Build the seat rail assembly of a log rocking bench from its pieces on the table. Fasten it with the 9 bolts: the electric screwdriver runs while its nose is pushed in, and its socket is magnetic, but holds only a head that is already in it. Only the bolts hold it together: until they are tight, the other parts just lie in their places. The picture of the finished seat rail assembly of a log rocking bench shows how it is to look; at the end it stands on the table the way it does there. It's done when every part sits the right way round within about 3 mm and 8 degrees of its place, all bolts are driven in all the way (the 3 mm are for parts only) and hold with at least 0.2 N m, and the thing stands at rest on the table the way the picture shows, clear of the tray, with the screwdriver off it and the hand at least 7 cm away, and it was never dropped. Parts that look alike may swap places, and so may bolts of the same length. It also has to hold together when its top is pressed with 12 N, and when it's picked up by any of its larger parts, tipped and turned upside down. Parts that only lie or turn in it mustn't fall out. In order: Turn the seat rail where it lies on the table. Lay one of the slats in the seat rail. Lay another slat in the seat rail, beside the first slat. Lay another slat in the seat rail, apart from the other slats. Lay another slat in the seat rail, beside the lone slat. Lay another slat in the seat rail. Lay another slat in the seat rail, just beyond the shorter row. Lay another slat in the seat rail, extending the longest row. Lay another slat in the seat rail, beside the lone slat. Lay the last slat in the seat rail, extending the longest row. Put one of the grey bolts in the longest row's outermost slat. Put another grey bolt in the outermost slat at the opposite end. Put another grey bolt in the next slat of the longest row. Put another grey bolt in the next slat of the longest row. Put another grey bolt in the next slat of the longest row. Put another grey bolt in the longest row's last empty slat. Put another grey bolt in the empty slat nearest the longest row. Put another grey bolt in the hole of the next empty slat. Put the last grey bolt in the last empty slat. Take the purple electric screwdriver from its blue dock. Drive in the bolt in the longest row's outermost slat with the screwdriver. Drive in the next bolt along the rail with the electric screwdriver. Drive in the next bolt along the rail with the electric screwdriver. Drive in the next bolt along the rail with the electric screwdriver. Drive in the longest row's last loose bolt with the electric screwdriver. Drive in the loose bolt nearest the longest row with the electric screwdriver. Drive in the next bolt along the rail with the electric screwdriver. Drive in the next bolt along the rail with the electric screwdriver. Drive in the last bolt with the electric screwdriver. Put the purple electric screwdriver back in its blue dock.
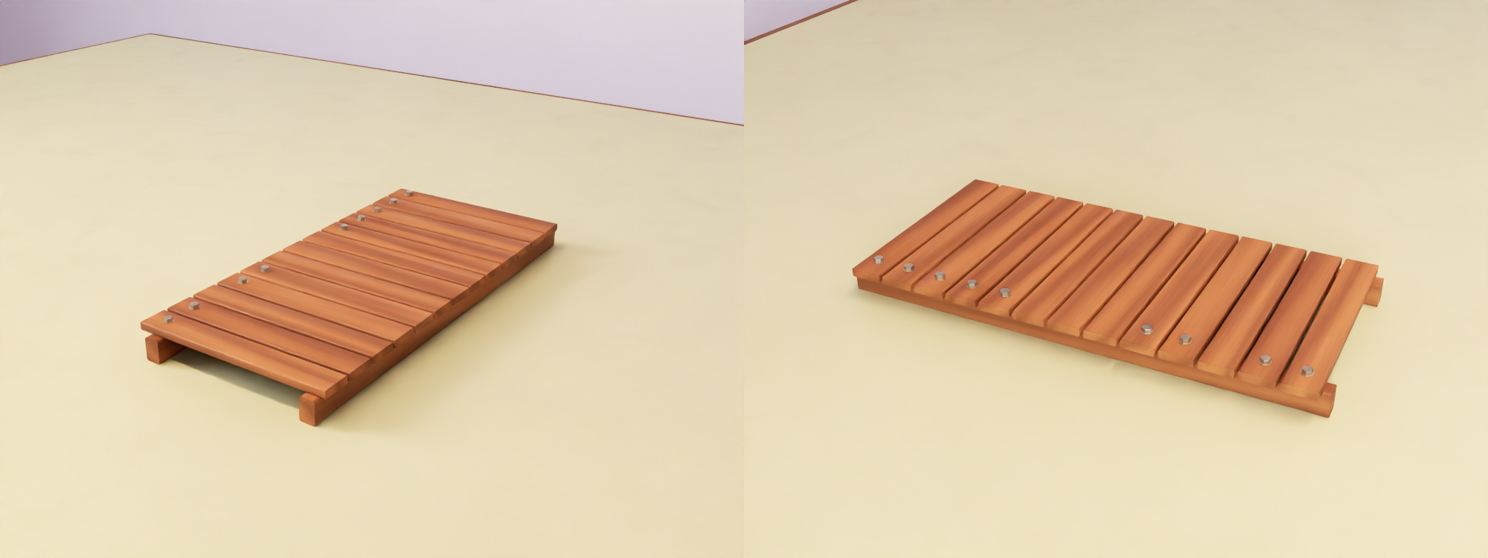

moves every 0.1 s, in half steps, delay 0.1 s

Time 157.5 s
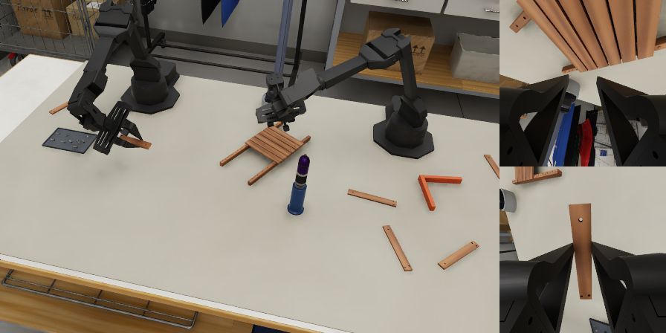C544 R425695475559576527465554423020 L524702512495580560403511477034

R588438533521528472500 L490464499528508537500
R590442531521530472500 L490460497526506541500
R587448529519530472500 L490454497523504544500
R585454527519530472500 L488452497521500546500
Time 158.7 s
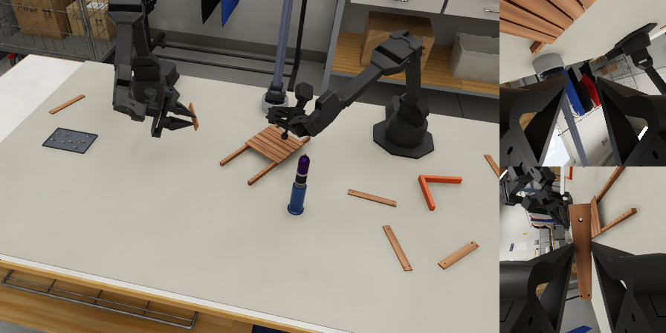C544 R464685490594531511472593477020 L520693511454539580416452475034

R586472535521532472500 L487450495501480548500
R586472535523532471500 L488450497499478546500
R582472536523532471500 L488452499497476545500
R578474534523534471500 L488454499495474545500
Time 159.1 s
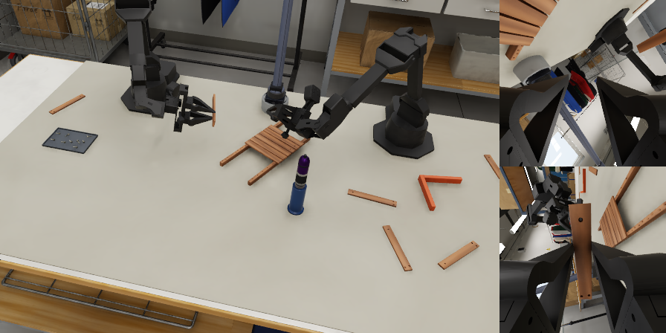C544 R478684496599516498484599496020 L519690511438525574433433467034

R576478532523534471500 L488454499494474543500
R573486529524532475500 L488454499492472541500
R569496525524530479500 L488454499490470539500
R564496515520524484500 L490454499486468538500
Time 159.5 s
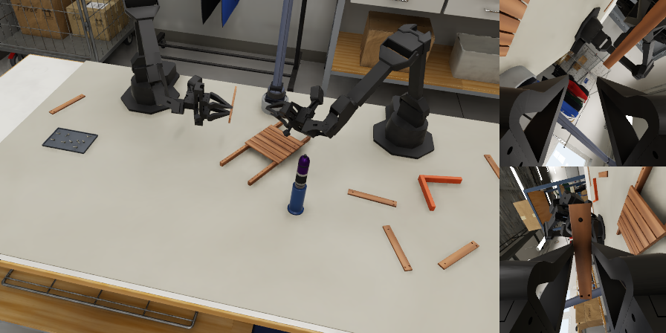C544 R491684501598505483497599513020 L517687511424514563454419462034

R559492508513518489500 L492456497485466534500
R548494499507512491500 L492456497483464532500
R538494496504508496500 L492458497483464530500
R525492491 L490458497481464528500
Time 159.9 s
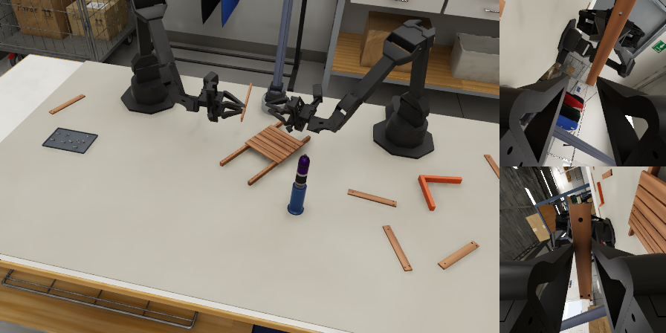C544 R499684503597502476503598520020 L515684510412505547475410464034

L490460497480464524500
L485462495482464520500
L482466498484468516500
L474472499487476511500
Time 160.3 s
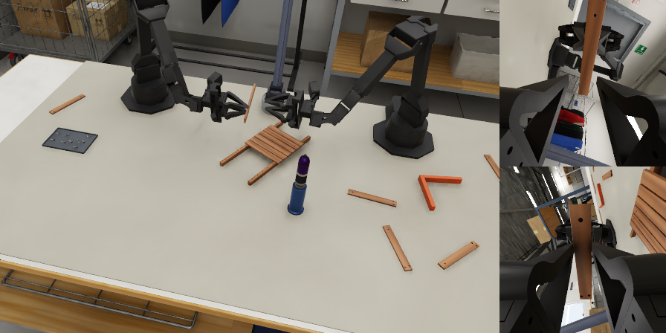C544 R500684503597502475503598520020 L513681510404501529491405471034

L466480502491482509500
L466482502
L466482502
L474484501
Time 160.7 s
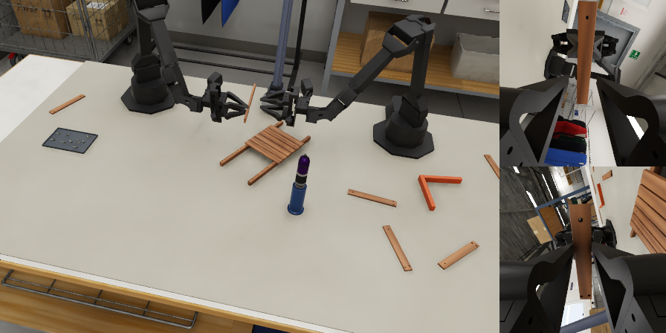C544 R500684503597502475503598520020 L509681510403500523494404474034

hold
hold
hold
hold
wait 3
